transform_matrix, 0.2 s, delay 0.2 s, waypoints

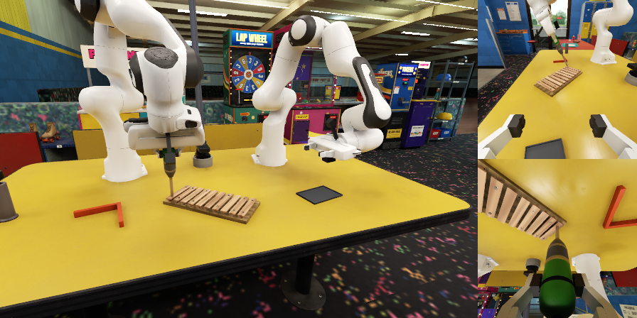R 463 -168 207, -46 0 -89, 1 -100 0, 36. L 450 339 172, 0 -99 -11, -100 0 0, 80. Camera 1155 -174 401, -91 29 -30, 30 95 1
right matrix: 0.889 0.008 -0.457 0.463 0.009 -1.000 -0.001 -0.168 -0.457 -0.003 -0.889 0.207; gripper: 0.036
left matrix: -0.003 -1.000 0.002 0.450 -0.112 -0.002 -0.994 0.339 0.994 -0.003 -0.112 0.172; gripper: 0.080

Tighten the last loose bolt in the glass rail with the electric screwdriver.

right matrix: 0.929 0.002 -0.370 0.457 0.002 -1.000 0.000 -0.218 -0.370 -0.001 -0.929 0.240; gripper: 0.000
left matrix: -0.002 -1.000 -0.002 0.450 -0.107 0.002 -0.994 0.339 0.994 -0.002 -0.107 0.172
